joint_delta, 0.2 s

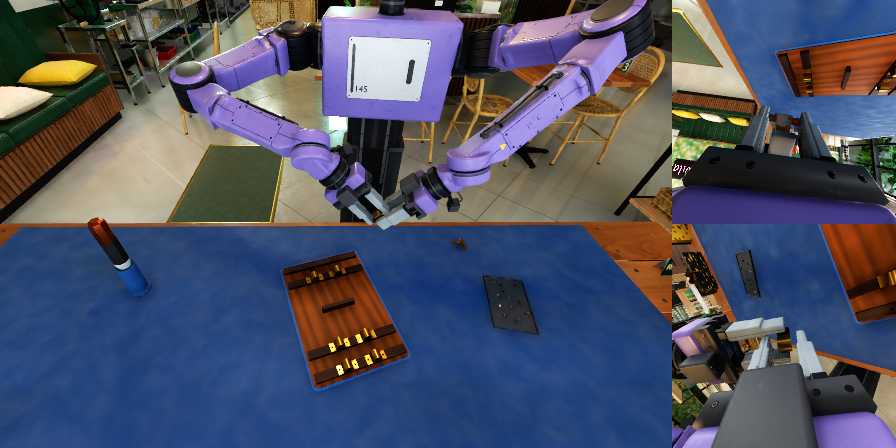R joints 78 48 87 113 -65 -49 67, 440 -4 175, 0 70 -71, 0 -71 -70, 36. L joints 118 33 39 113 -7 -22 -77, 439 13 168, -1 -71 -71, 100 -1 -1, 41. Torso joints 769. Base. Camera 989 -58 634, -74 -5 -68, -9 100 2

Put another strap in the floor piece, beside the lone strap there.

R500499500499501500499464 L500500500500500500500490 B500500500
